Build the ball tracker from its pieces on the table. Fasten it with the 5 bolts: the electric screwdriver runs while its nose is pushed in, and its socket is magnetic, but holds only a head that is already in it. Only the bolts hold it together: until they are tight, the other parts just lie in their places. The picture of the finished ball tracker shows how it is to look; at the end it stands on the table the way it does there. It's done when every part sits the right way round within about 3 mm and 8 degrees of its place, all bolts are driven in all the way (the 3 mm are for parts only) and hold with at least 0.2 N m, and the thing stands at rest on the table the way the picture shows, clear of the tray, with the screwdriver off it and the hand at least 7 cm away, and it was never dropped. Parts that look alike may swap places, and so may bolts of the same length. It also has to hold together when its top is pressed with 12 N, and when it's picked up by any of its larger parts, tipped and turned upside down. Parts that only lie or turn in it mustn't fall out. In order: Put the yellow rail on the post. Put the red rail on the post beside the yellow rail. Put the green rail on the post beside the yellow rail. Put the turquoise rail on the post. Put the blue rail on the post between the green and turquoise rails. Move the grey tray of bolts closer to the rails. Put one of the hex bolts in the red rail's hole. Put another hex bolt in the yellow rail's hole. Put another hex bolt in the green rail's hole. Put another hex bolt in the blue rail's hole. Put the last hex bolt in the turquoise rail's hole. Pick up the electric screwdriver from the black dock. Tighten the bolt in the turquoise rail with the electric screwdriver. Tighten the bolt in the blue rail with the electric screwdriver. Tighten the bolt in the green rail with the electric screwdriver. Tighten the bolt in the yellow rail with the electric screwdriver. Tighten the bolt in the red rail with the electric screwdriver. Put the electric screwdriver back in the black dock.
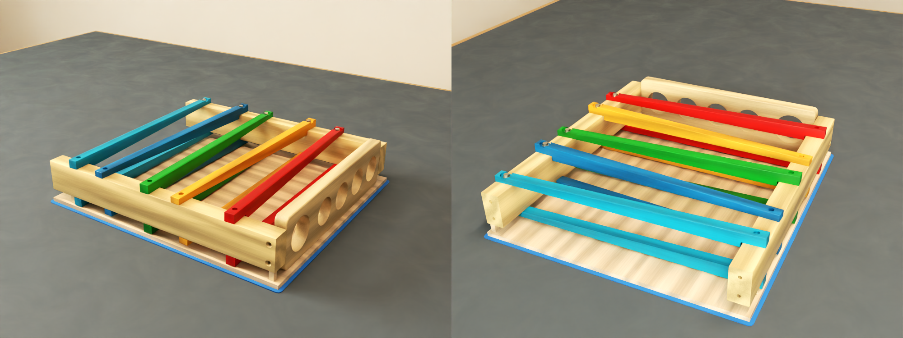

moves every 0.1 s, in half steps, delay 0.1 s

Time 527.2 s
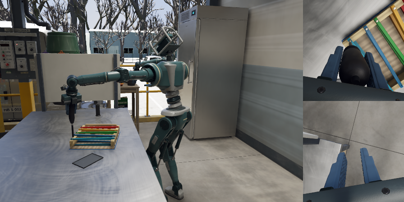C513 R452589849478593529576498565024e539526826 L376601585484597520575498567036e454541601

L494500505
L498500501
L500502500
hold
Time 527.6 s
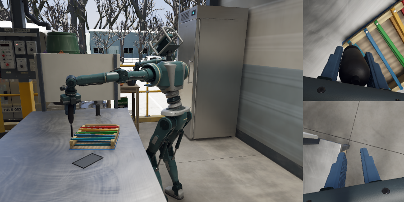C513 R452589849478593529576498565024e539526826 L374602586484597520575498567036e452542602

L501500502
L501500502
L502500499
L502500499
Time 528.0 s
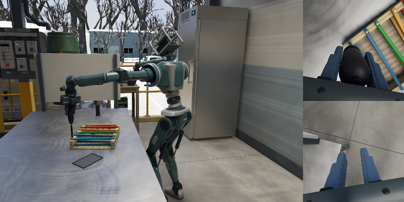C513 R452589849478593529576498565024e539526826 L374602587484597520575498567036e452542602

L500500500
L500500500
L500502500
hold
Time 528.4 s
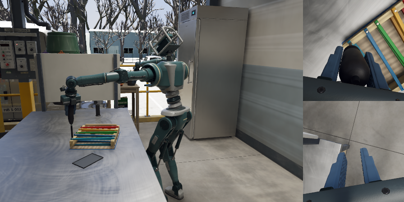C513 R452589849478593529576498565024e539526826 L374603586484597520575498567036e452542602

hold
L500500500
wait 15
L500502500
L500506500
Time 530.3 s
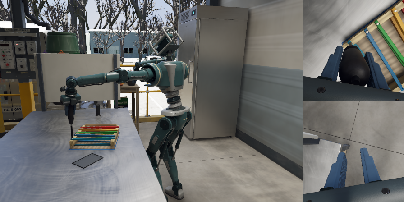C513 R452589849478593529576498565024e539526826 L374603586484597520575499567036e452542602

L502508499
L502508499
L502508499
hold
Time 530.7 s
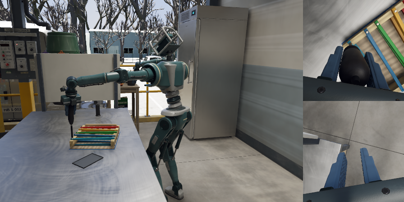C513 R452589849478593529576498565024e539526826 L374603586483597520575499567036e452542602

L500508500
L500508500
L500510500
hold
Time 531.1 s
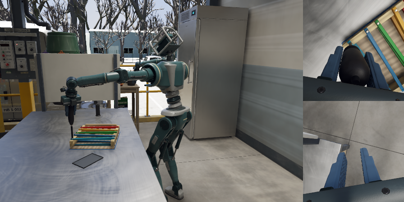C513 R452589849478593529576498565024e539526826 L374604586484597520575499567036e452542602

hold
L498510501
hold
hold
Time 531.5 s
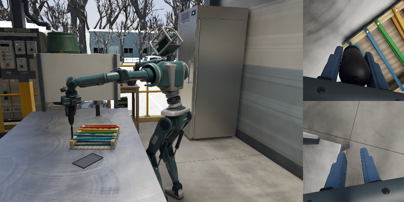C513 R452589849478593529576498565024e539526826 L374604586484597520575499567036e452542602

L500510500
hold
L500510500
L498510501
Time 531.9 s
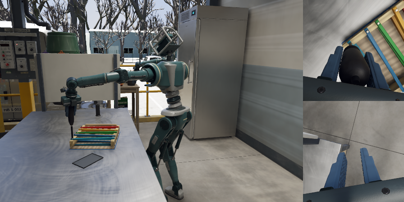C513 R452589849478593529576498565024e539526826 L374604586484597520574499567036e452542602

L498512501
hold
hold
hold
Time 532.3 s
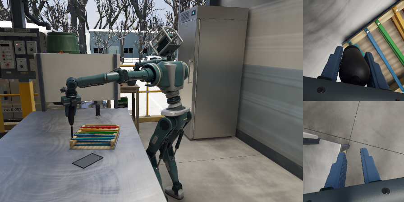C513 R452589849478593529576498565024e539526826 L374605586484597520574499567036e452542602

hold
hold
hold
L498512501
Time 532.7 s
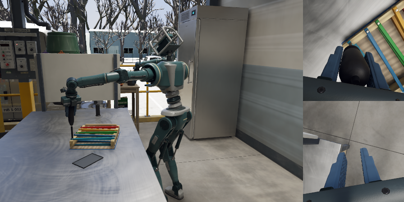C513 R452589849478593529576498565024e539526826 L374605586484597520574499567036e452542602

hold
hold
hold
hold
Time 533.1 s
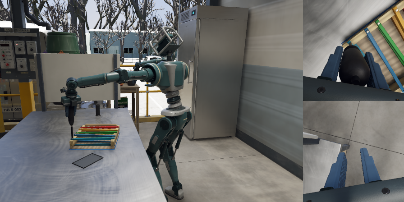C513 R452589849478593529576498565024e539526826 L374605586484597520574499567036e452542602

hold
L500512500
hold
hold
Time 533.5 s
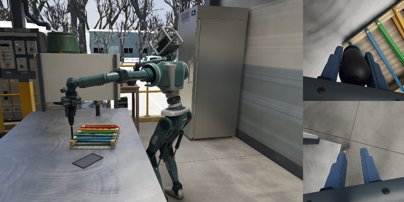C513 R452589849478593529576498565024e539526826 L374605586484597520574499567036e452542602

L498512501
hold
hold
hold
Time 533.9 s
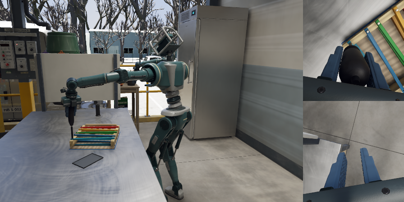C513 R452589849478593529576498565024e539526826 L374605586484597520574499567036e452542602

hold
L498512501
hold
hold
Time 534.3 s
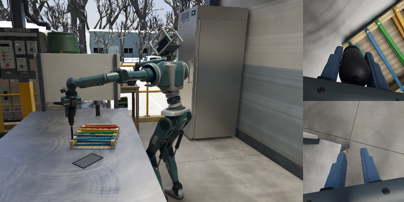C513 R452589849478593529576498565024e539526826 L374605586484597520574499567036e452542602

hold
L500512500
hold
L498512501
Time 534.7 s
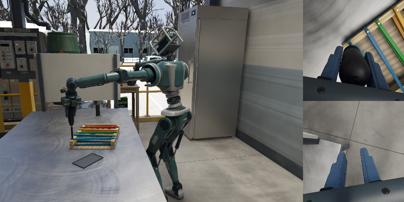C513 R452589849478593529576498565024e539526826 L374605586484597520574499567036e452542602

L498512501
hold
hold
hold
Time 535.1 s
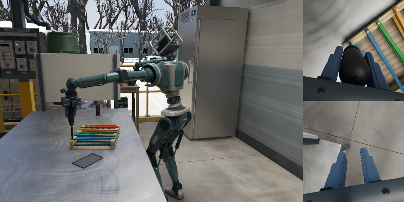C513 R452589849478593529576498565024e539526826 L374606586484597520574499567036e452542602

L498512501
hold
hold
hold
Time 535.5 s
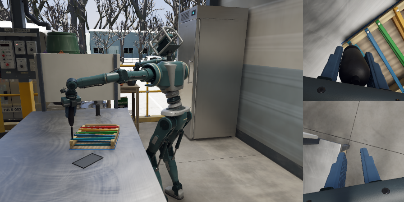C513 R452589849478593529576498565024e539526826 L374606586484597520574499568036e452542602

hold
L500514500
hold
hold
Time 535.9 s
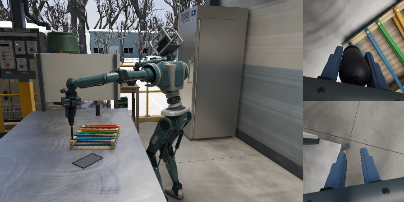C513 R452589849478593529576498565024e539526826 L374606586484597520574499567036e452542602

hold
hold
hold
Le484464517
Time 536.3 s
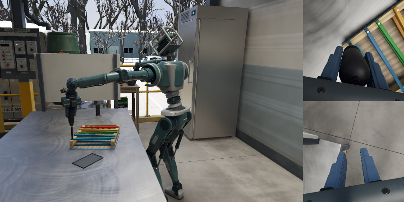C513 R452589849478593529576498565024e539526826 L375606586483597520574499567036e452542602

hold
hold
hold
hold
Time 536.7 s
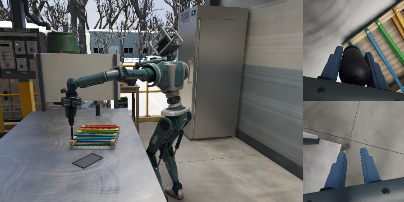C513 R452589849478593529576498565024e539526826 L375606586483596521574499567036e451538603

hold
hold
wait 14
L498512501
L498510501
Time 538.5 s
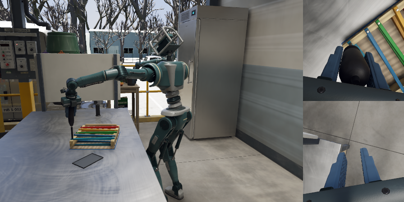C513 R452589849478593529576498565024e539526826 L374606586484597520575499567036e450537604

L500506500
L500498500
L501488502
L502480508
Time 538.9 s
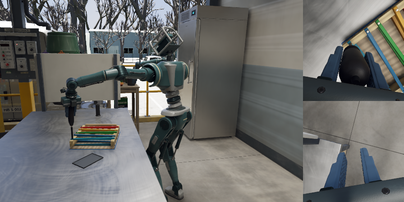C513 R452589849478593529576498565024e539526826 L374605586484597520575499567036e450537604

L502468514
L505462529
L505472538
L504488549
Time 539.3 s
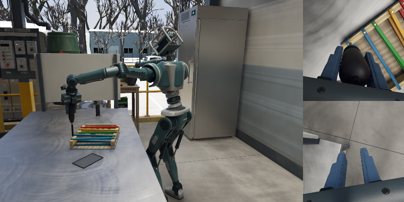C513 R452589849478593529576498565024e539526826 L375600589484597520575499567036e452532603

L503494556
L504500549
L503502534
L502504519
